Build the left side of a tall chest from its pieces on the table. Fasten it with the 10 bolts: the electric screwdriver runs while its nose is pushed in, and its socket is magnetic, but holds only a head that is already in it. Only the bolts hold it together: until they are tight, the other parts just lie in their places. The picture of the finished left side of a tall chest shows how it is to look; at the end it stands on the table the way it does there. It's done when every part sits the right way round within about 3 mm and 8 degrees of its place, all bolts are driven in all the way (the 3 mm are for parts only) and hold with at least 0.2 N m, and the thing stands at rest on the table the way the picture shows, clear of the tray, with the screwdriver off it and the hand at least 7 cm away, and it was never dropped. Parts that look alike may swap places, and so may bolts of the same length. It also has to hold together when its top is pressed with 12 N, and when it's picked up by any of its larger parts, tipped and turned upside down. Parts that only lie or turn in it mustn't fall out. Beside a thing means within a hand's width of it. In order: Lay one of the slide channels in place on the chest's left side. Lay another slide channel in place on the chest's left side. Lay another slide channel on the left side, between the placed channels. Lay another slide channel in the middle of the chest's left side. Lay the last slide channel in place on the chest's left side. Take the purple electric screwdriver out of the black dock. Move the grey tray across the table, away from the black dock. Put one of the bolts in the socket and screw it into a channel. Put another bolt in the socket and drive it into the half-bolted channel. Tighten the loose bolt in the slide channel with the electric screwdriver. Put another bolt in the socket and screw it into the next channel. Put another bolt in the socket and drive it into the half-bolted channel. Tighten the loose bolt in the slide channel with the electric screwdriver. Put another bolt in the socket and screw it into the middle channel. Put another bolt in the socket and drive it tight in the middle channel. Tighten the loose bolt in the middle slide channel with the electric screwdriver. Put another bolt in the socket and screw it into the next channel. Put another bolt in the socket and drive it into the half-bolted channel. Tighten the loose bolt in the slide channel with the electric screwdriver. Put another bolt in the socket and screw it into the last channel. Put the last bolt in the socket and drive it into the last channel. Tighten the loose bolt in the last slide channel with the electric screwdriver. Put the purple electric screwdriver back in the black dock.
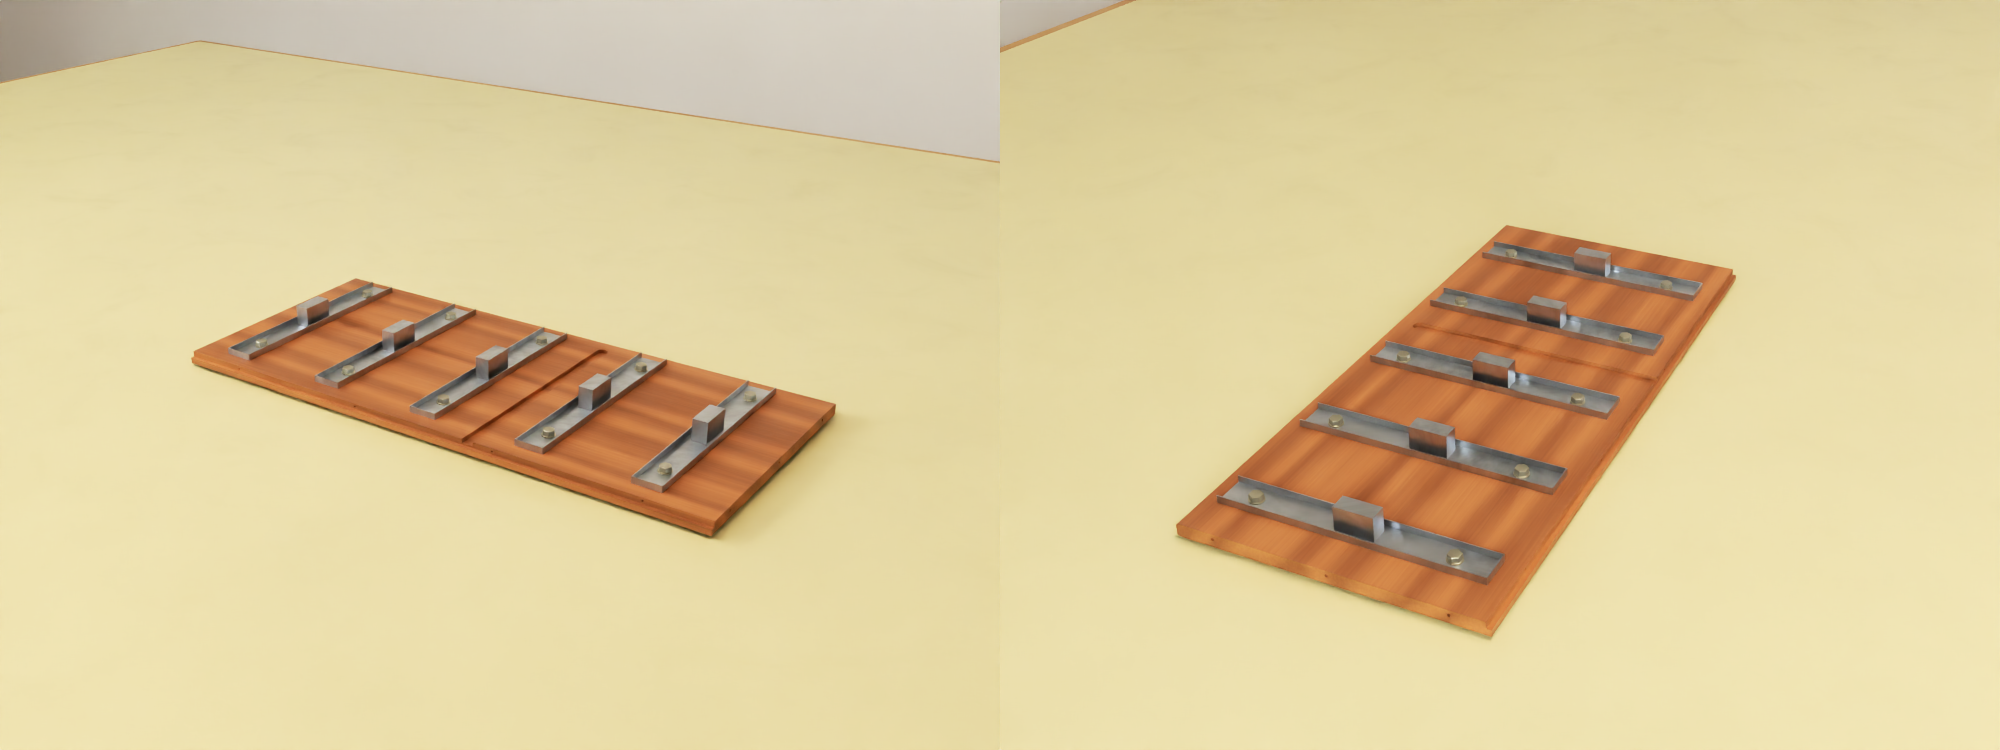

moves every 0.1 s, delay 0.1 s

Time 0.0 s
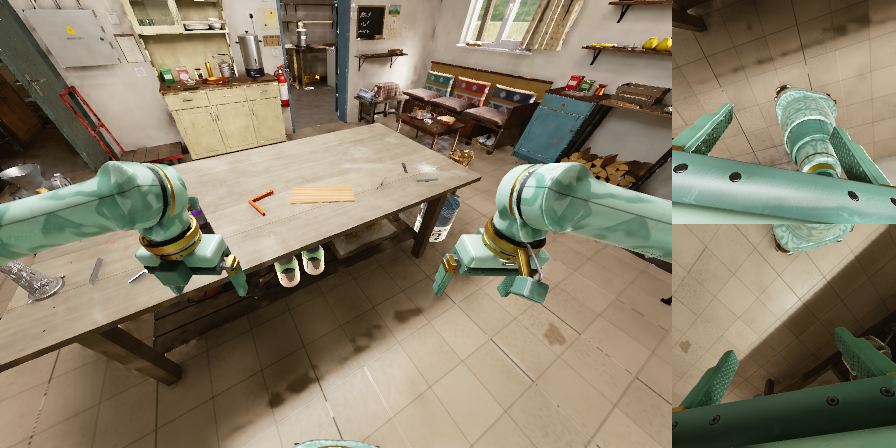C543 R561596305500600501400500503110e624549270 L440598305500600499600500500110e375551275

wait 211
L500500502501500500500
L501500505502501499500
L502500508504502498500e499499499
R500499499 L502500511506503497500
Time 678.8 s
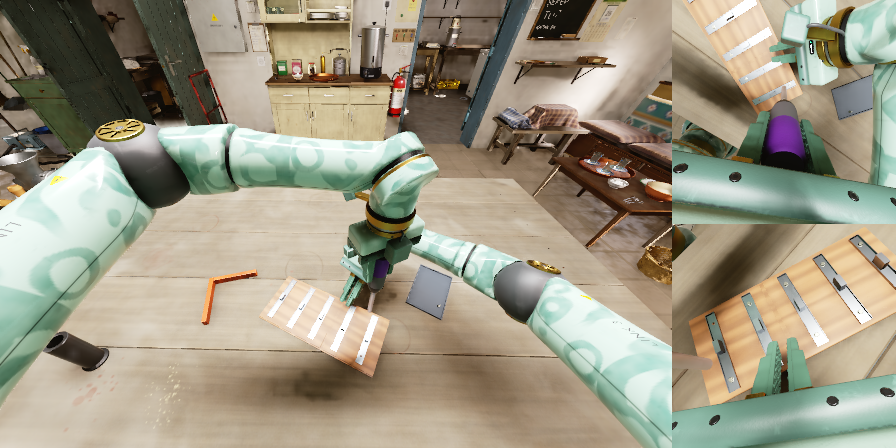C543 R506637321458577452426503568009e575578294 L517591311501600499590500543034e444532305

R550498502510506486500 L470475496
R553500502510506486500 L477480497
R554500502510507485505 L485486498
R554501503510507485500 L493492499
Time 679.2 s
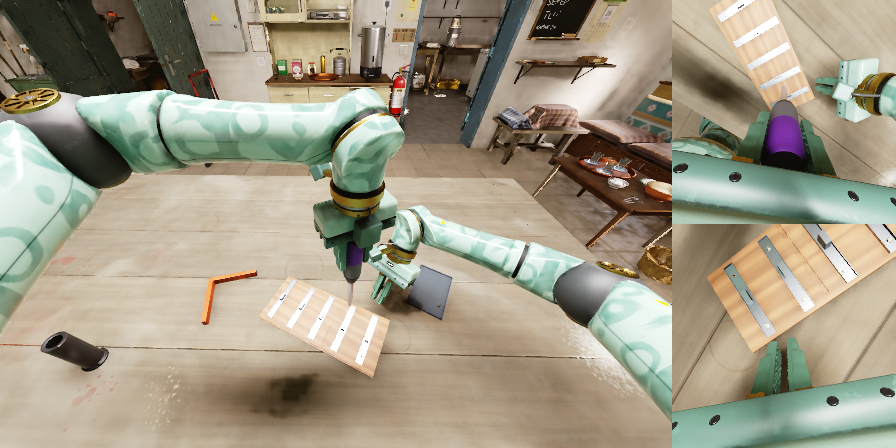C543 R527636322472590467434507575009e593573289 L505581310501600499590499543034e432525304

R553500504511507486497
R552499503511507487500 L499499500
R552499503511507487500
R551499503512507487500 L500499499
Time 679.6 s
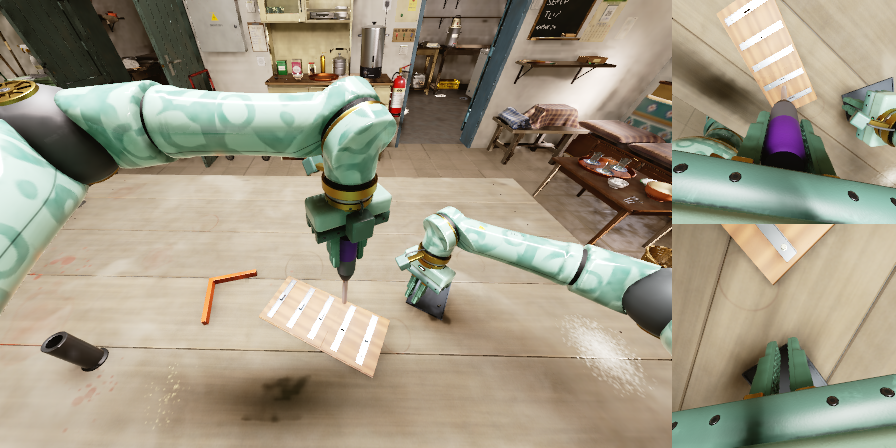C544 R550636324488598485444506582011e607567282 L503579309501600499590500543034e430524304

R548500502512507488500
R538504501509505490500
R526510501506503493500e508504489
R513512501
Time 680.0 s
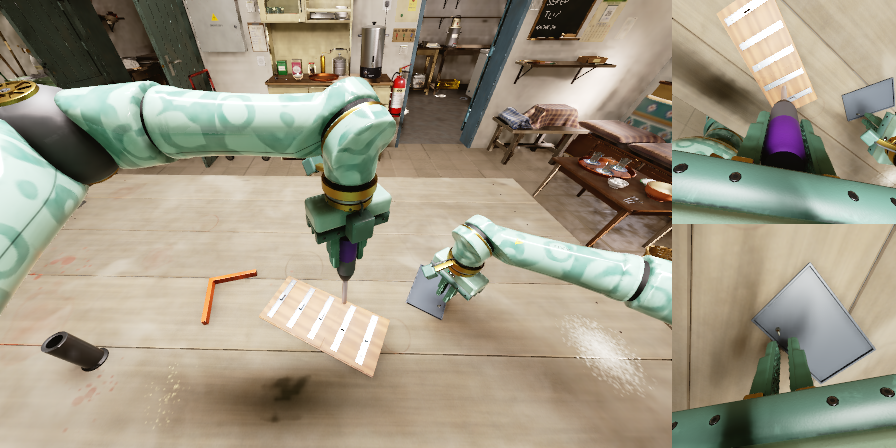C543 R571637325506600502453501588011e617564273 L503579309501600499590500543034e430524304

R504510500501501499500
R500505500
hold
R499500500
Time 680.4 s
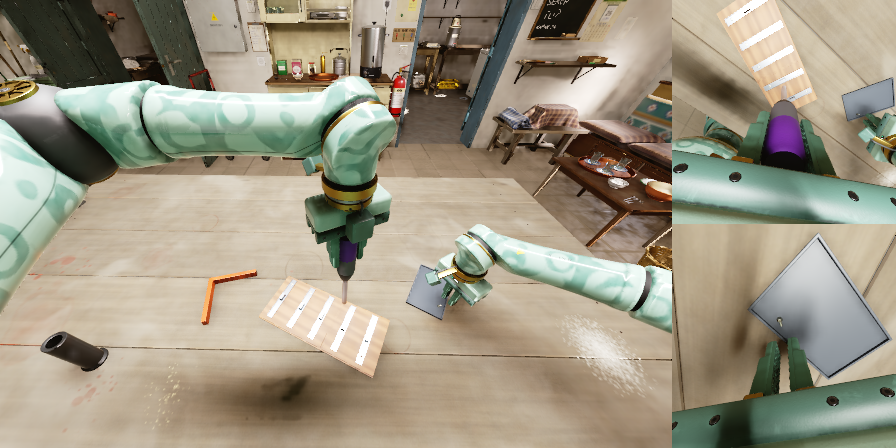C544 R573641325507600504454500589011e617565272 L503579309501600499590500543034e430524304

hold
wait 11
R498500499
R497501498
R496502497
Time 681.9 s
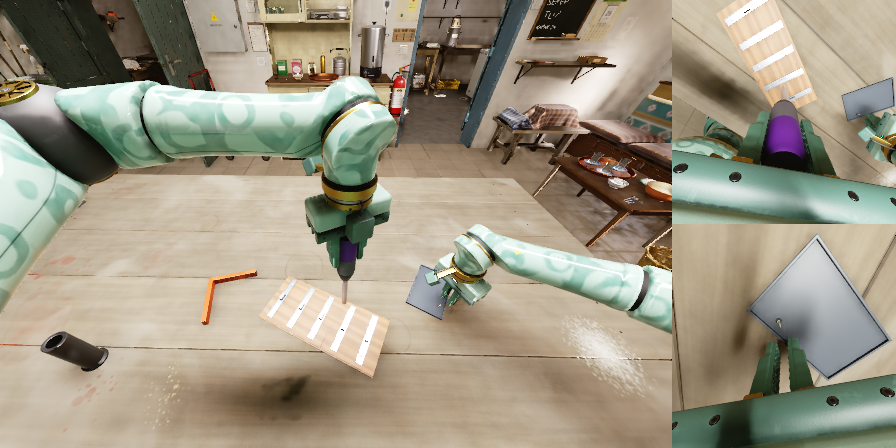C543 R573641325507600504454500589011e617565273 L503579309501600499590500543034e430524304

R495503497
R495503497500501500500
R496502497
R496502497
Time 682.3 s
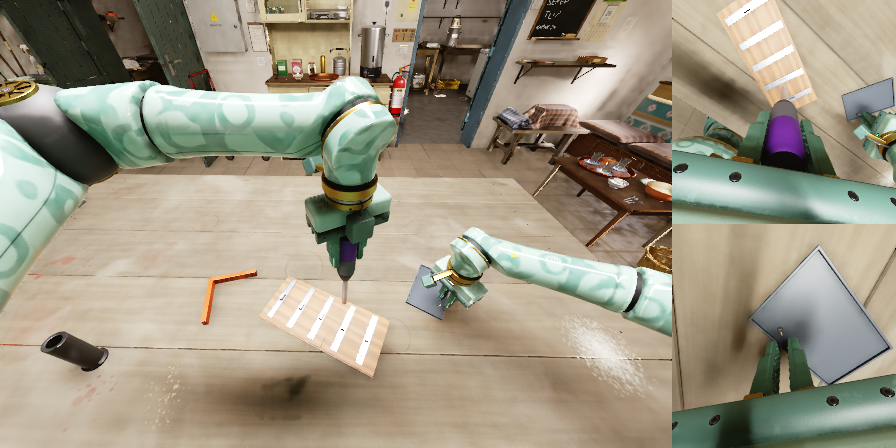C543 R571642324507600504455500589011e616566273 L503579309501600499590500543034e430524304

R496503497
R496503498
R497503498
R499503498
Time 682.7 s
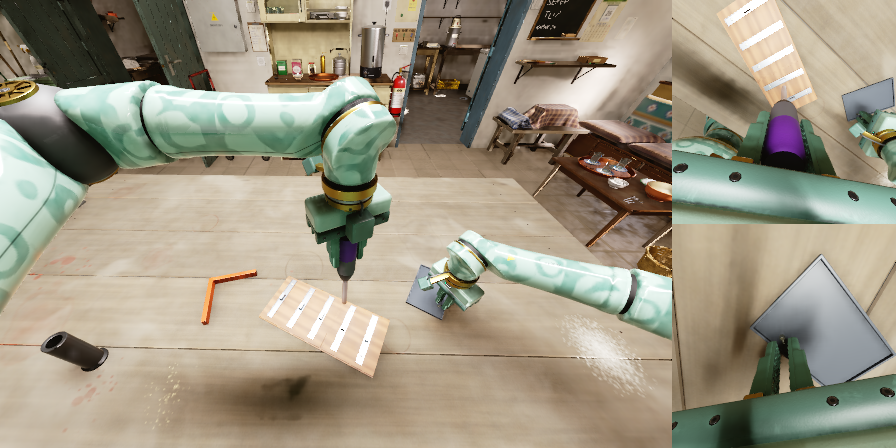C543 R569643323507600504455500589011e616567273 L503579309501600499590500543034e430524304

R499504499
R500499499
R500499499
hold
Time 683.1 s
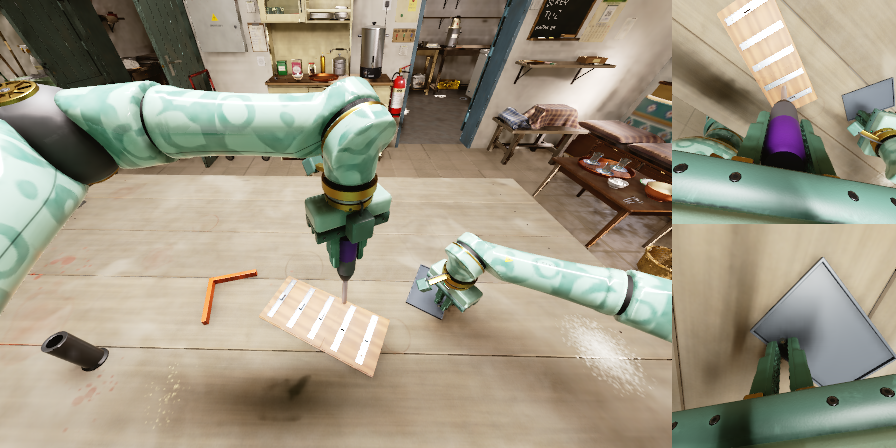C543 R569644323508600504455500589011e616568274 L503579309501600499590500543034e430524304

hold
hold
hold
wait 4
R499501500500500500495
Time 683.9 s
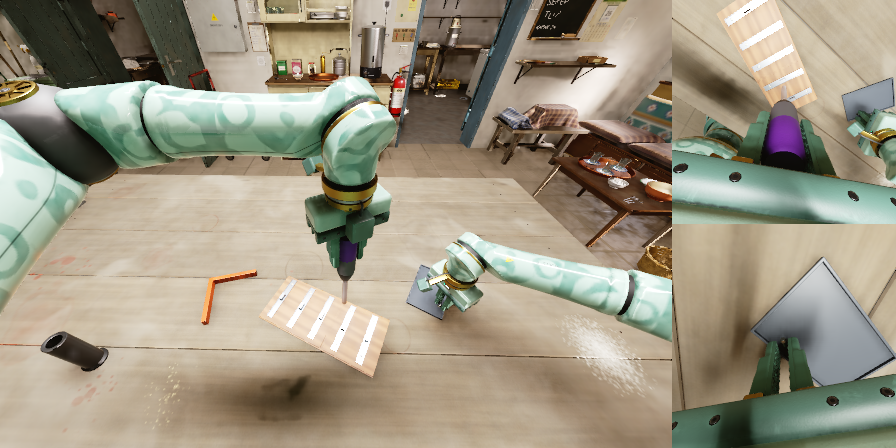C543 R569644323508600504455500589011e616568273 L503579309501600499590500543034e430524304

hold
hold
hold
hold
hold
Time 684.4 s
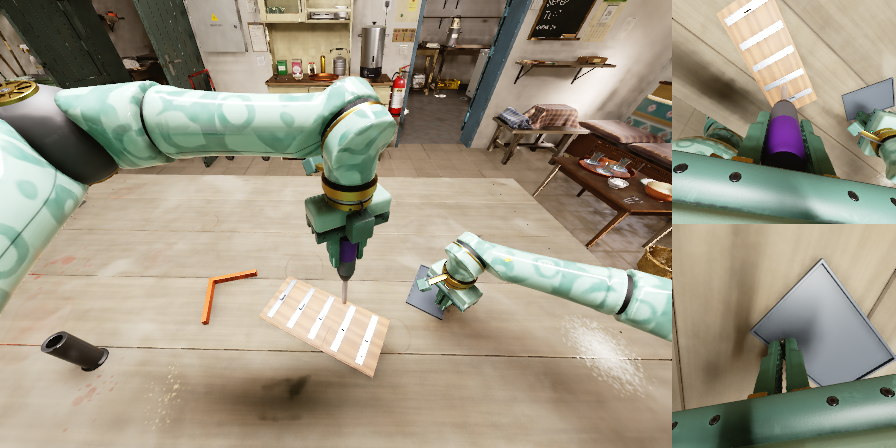C543 R569644323507600504455500589006e616568274 L503579309501600499590500543034e430524304

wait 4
R498501501
R495500503
R492500504
R492501505
R493501504
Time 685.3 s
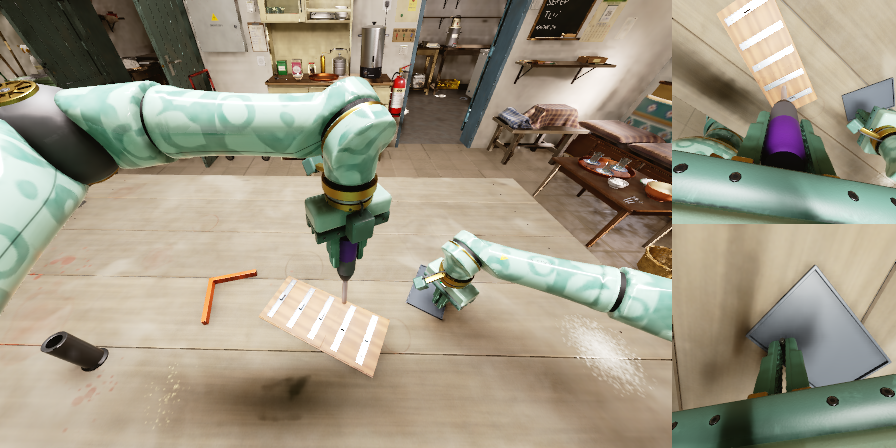C543 R567644324507600504455500589006e614568275 L503579309501600499590500543034e430524304

R495501503500500500506
hold
hold
hold
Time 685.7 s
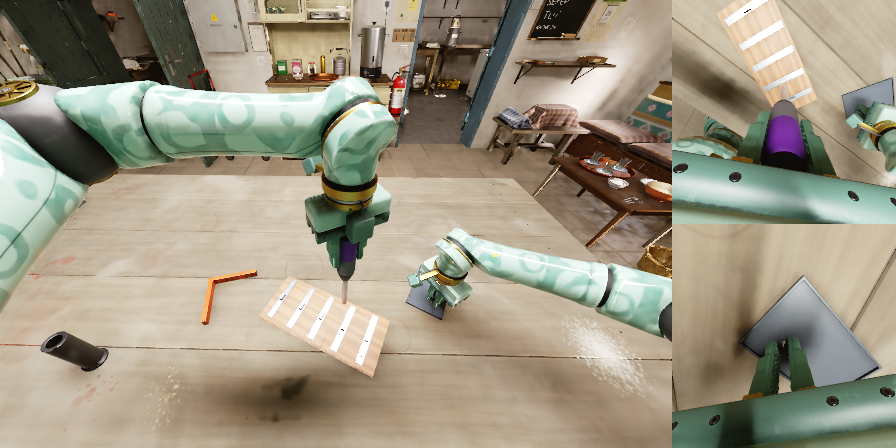C544 R565644326508600503455500589012e612569277 L503579309501600499590500543034e430524304

hold
hold
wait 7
R501497500
R502494500500500500503
